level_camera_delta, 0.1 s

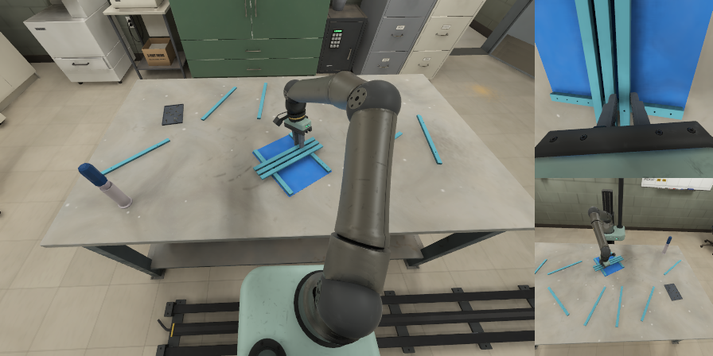R 134 639 626, 17 97 -19, -59 25 77, 21. Base. Camera 671, 0 82 57, 100 0 0

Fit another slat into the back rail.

R498489502
